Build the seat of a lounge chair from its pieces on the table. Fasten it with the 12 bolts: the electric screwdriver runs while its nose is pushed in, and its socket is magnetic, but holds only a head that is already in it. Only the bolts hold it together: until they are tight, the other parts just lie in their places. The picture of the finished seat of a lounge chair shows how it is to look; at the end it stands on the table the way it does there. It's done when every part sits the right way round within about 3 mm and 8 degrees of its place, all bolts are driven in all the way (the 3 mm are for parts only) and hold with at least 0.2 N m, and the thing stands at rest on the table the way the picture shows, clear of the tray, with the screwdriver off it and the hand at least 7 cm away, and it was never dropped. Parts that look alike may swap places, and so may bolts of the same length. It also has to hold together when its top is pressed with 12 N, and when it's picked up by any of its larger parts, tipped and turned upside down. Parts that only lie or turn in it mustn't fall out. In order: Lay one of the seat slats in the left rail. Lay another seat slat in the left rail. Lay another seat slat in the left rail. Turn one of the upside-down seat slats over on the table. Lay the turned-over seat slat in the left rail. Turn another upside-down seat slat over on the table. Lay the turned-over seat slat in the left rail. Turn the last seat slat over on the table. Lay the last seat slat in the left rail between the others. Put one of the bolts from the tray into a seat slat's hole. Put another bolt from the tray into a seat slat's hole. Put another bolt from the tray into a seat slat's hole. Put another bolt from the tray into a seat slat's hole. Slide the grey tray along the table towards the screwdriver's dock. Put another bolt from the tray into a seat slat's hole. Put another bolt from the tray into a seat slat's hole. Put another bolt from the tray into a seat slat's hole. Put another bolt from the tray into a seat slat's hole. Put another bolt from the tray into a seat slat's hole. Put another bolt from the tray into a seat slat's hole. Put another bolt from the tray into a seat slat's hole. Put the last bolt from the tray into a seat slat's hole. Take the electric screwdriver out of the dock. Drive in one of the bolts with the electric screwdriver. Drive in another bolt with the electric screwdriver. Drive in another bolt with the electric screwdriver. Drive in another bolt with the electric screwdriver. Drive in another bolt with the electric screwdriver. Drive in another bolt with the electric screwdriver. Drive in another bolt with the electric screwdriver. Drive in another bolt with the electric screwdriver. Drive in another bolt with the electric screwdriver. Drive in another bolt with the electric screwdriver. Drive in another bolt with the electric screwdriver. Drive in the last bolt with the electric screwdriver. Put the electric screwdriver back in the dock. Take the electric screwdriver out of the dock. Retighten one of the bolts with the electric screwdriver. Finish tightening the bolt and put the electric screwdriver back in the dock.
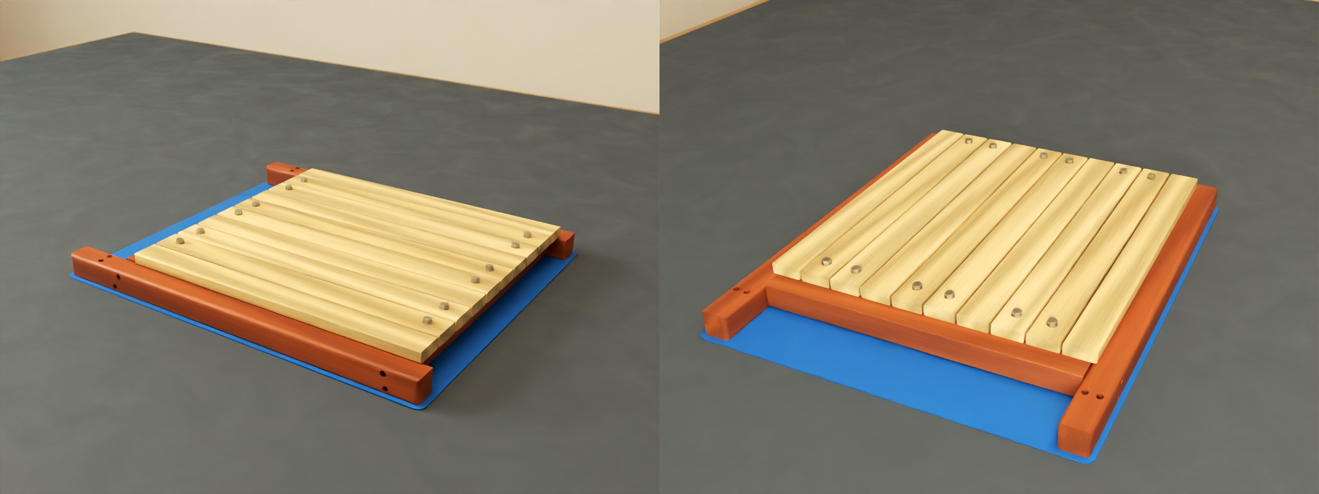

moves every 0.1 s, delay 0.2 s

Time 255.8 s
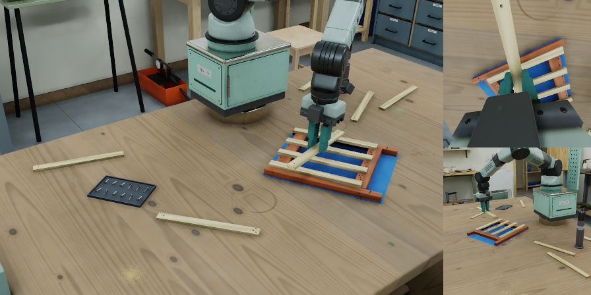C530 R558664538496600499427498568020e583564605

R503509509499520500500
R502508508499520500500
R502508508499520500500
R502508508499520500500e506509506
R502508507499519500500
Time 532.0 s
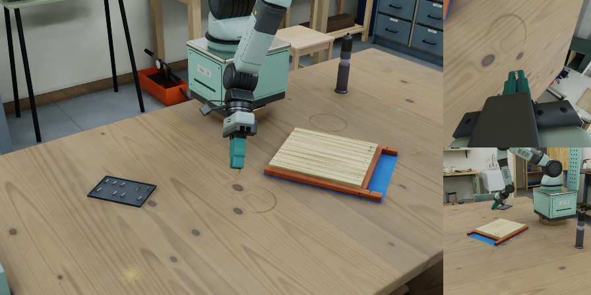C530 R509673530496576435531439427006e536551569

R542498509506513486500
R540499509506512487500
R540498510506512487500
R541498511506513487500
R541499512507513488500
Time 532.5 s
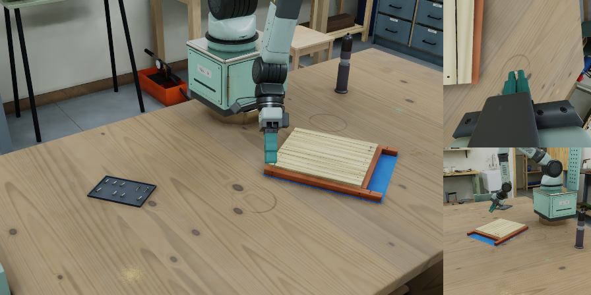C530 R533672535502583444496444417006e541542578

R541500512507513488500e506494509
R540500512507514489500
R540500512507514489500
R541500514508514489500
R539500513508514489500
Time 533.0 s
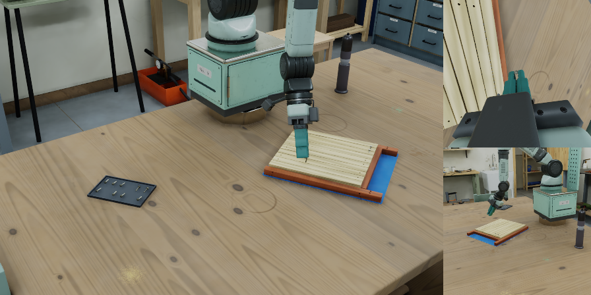C530 R552672540507587451467456416006e544540582

R540501513508514489500
R539502514508514490500
R539503515508514490500
R536504514508514491500e510505504
R534505514508514491500
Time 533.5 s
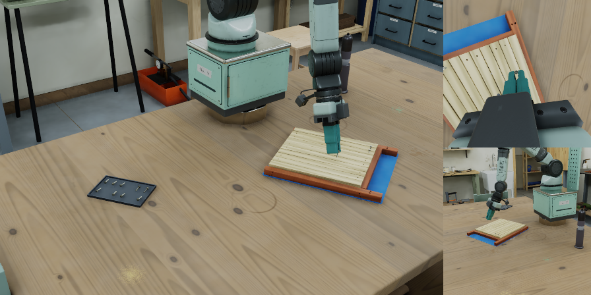C530 R575672548514592462437478425006e552540587

R529507512508513492500
R523510511507511493500
R516511508505508495500
R509510505503505497500
R505508502
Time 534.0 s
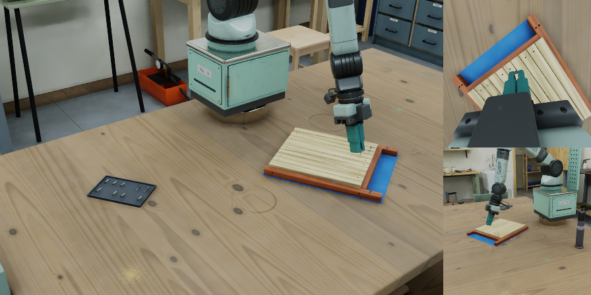C530 R590676554519594471420497440006e556545586

R502505501
hold
R500501500500501500500
hold
hold
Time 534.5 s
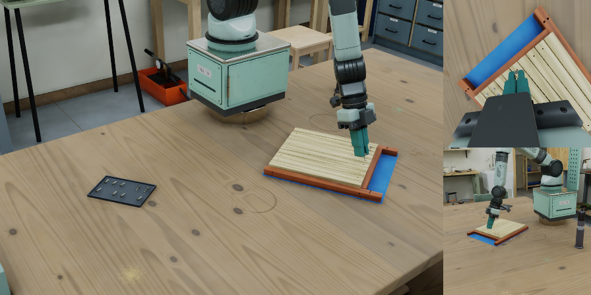C530 R592679555520594472418500442006e557547585

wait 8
R500501500
R500504500
R500508500
R500509500
R500508500
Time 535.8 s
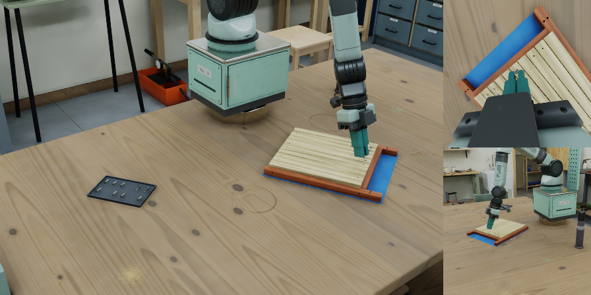C530 R592680555519594472418500443006e557548584

R500505500
R500503500
hold
R500501500
R500501500
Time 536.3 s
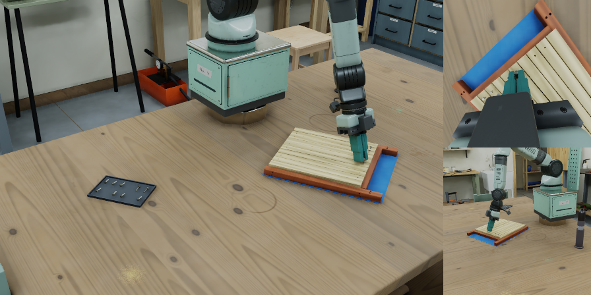C530 R592683555519594472418500443006e557551582

R499502500
R500502499
R500502499
R501502500
hold
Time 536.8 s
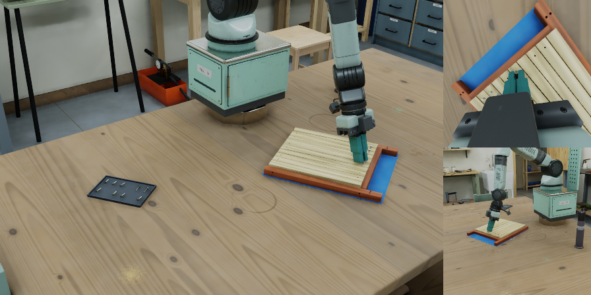C530 R592684555519594472418500443006e557551582

R500501500
hold
hold
hold
hold
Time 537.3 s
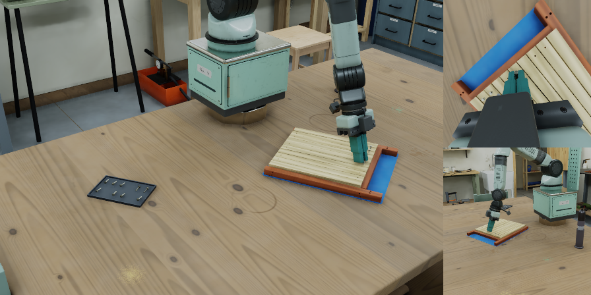C530 R592684555520594472418500443006e557551582

hold
hold
hold
Re514499514
R500501500500500500515
R500501500500500500506
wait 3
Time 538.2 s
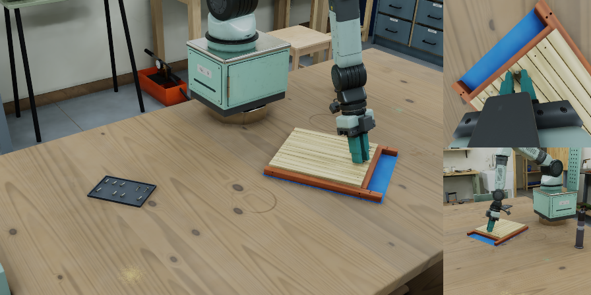C530 R592684555520594472418500443020e560551585

hold
hold
hold
hold
hold
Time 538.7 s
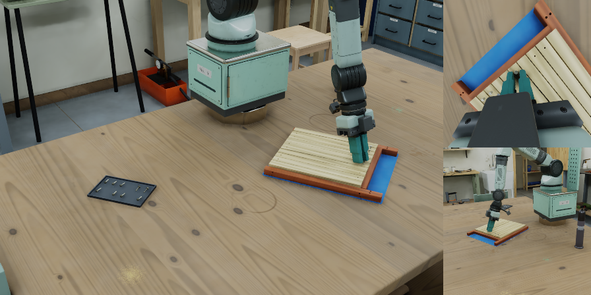C530 R592684554520594472418500443012e560551585

hold
hold
hold
hold
hold
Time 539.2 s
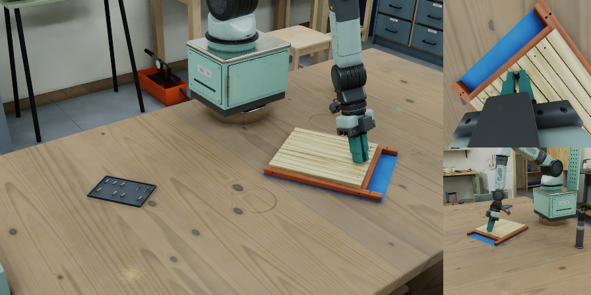C530 R592684554520594472418500443012e560551585

hold
hold
hold
hold
hold
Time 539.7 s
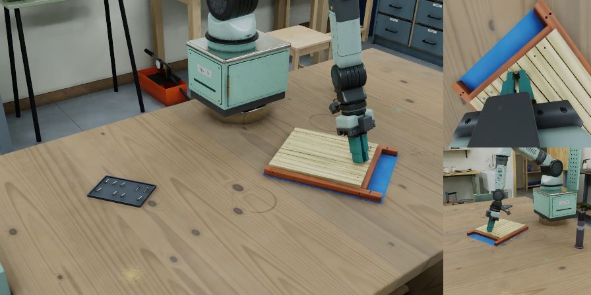C530 R592684554520594472418500443012e560551585

hold
hold
hold
hold
hold
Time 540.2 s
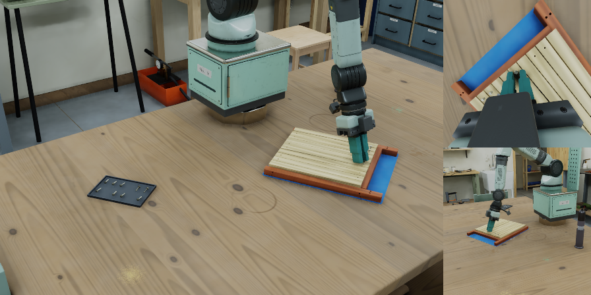C530 R592684554520594472418500443012e560551585

hold
hold
hold
hold
hold
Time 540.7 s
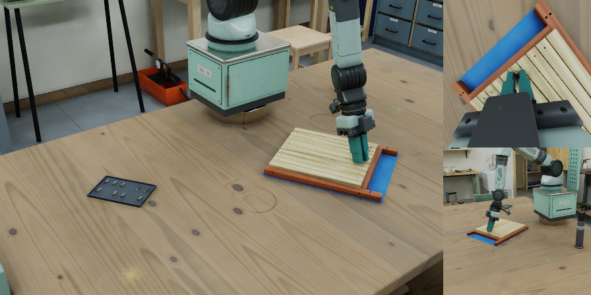C530 R592684554520594472418500443012e560551585

hold
hold
hold
hold
hold
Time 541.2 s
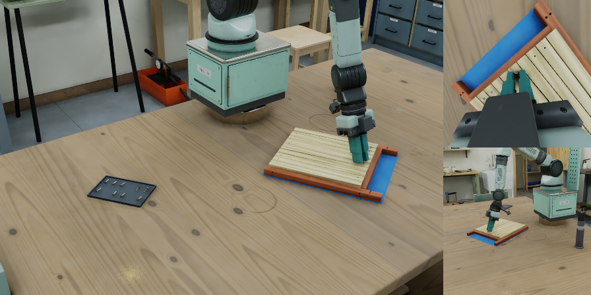C530 R592684554520594472418500443012e560551585

hold
hold
hold
hold
hold
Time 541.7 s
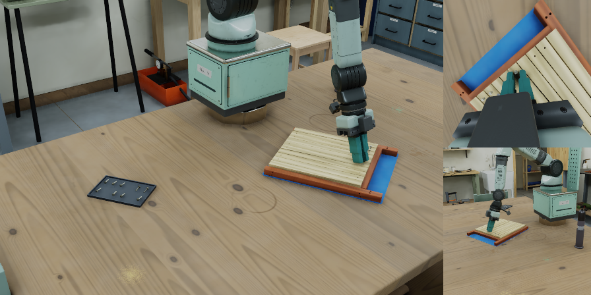C530 R592684554520594472418500443012e560551585

hold
hold
hold
hold
hold
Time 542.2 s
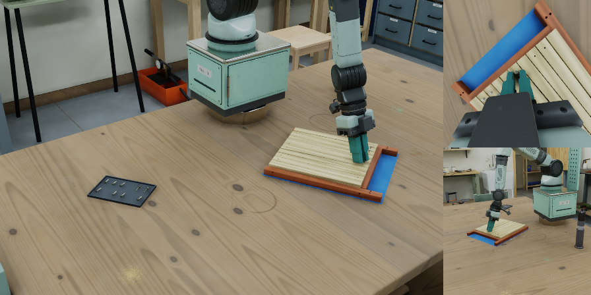C530 R592684554520594472418500443012e560551585

hold
hold
hold
hold
hold
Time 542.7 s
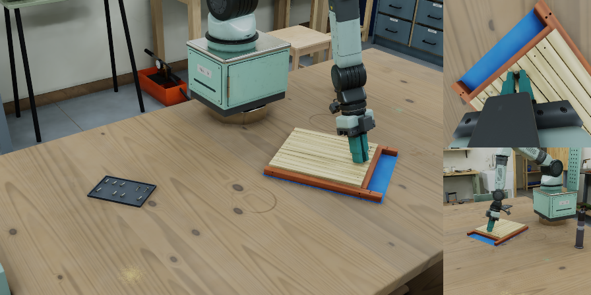C530 R592684554520594472418500443012e560551585

hold
hold
hold
hold
hold
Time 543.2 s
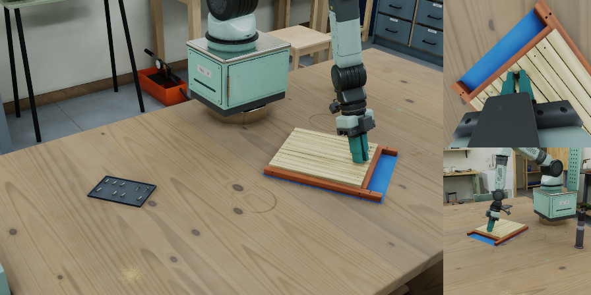C530 R592684554520594472418500443012e560551585

hold
hold
hold
hold
hold
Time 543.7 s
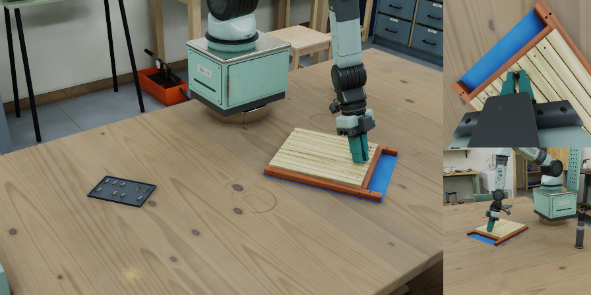C530 R592684554520594472418500443012e560551585

hold
hold
hold
hold
hold
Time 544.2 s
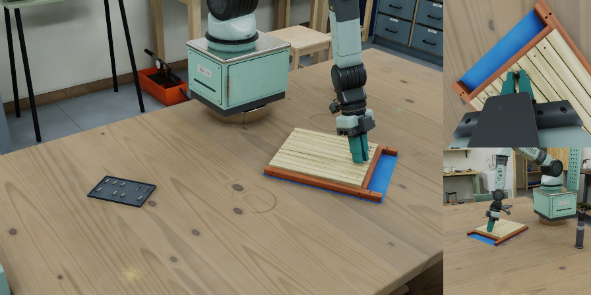C530 R592684554520594472418500443012e560551585

hold
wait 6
R500500500
R500498500
R499494500500500501500
R497489499499499501500
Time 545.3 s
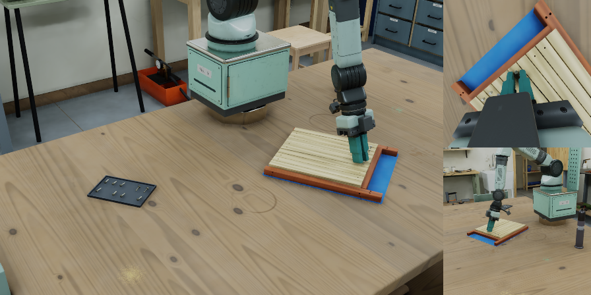C530 R592684554520594472418500443012e560550585

R493487497498496503500
R487486493496494504520
R480486491495491506500
R472488488493489508500
R466490486492486510500
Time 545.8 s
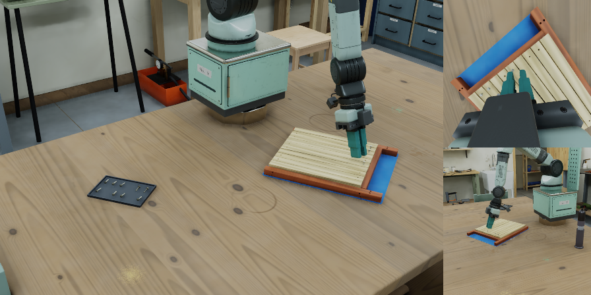C530 R588678553517594469422494438017e559545589

R461493485492485511500
R458495486493486512500
R459496487493487511500
R458496487493486512500
R457497487493486512500
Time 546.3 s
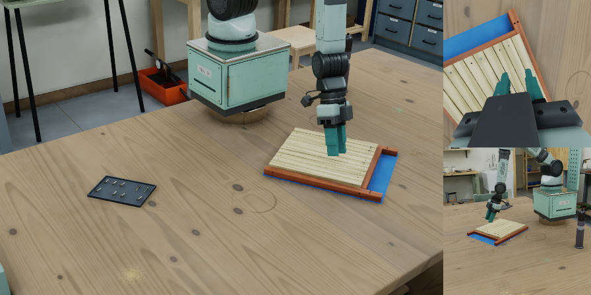C530 R569674546509592461442473423032e556541590

R457498488493486513500
R458499490494487513500
R459499490494488513500
R459499490495488513500e497506492
R457499490495487514500
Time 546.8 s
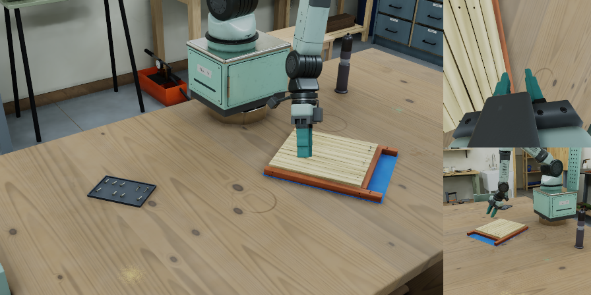C530 R547672540500588452471454416032e555542587

R457499490495487514500
R457500491495487514500
R458501491495488514500
R457501492496489514500
R458500493496489514500
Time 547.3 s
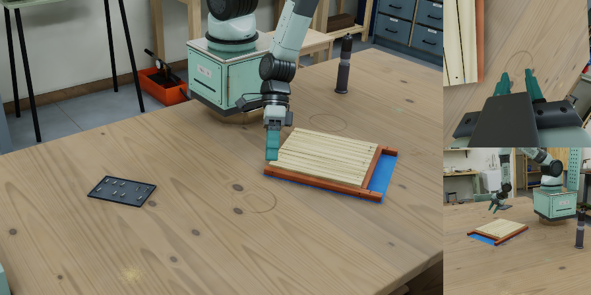C530 R527672536492583444500444417032e554546583

R456500493496488515500
R456501493496488516500
R456501494497489516500
R456501495497489516500
R457502495497489516500
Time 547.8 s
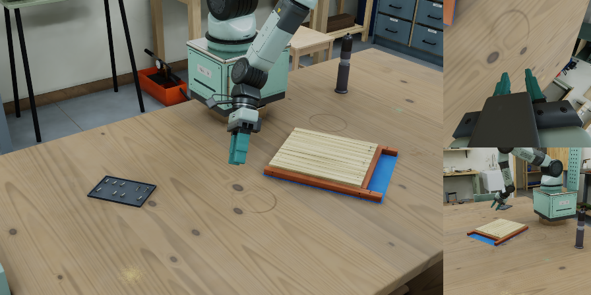C530 R503672532483575436535444425032e554560574

R457502495497490516500
R457503496497490516500
R457503498498490517500
R456504499498491517500e489542484
R458504499498491517500
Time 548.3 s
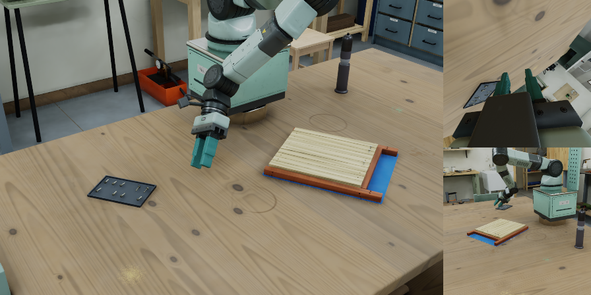C530 R480673530476566429563455437032e552579565

R458505500498491517500
R457506501499491518500
R460506501499492518500
R464507502499493517500
R470509503499494515500
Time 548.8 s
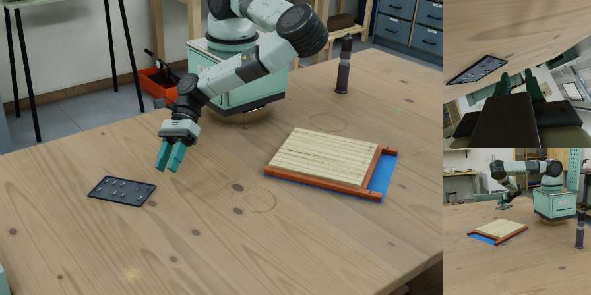C530 R461675530470558424582475448032e545598560

R474510504499494514500
R482511503499496511500
R488510502500498507500
R493508501500499504500
R497505501
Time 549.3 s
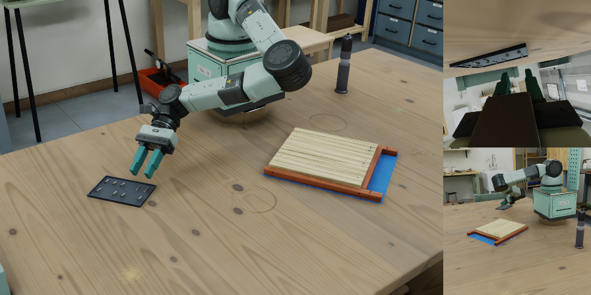C530 R445680532464548420591498458032e538621560

R499503501
R500501500
hold
hold
hold
hold
